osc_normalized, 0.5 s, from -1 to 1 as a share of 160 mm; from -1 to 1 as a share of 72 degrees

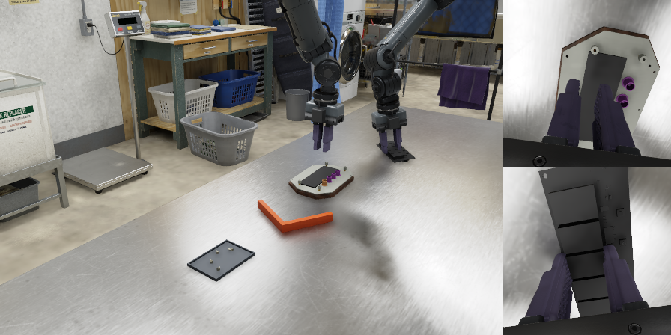R 297 -43 20, -11 -16 -98, -53 -82 20, 33. L 314 260 87, 0 0 -100, -95 -30 0, 17. Base. Camera -501 1130 513, 73 -56 -39, -61 -80 0

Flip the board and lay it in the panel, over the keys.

[0.017, 0.041, 0.242, 0.100, -0.014, -0.104, 1.00, 0.072, -0.145, 0.128, -0.173, 0.010, 0.026, -0.34, 0.000, 0.000, 0.000]
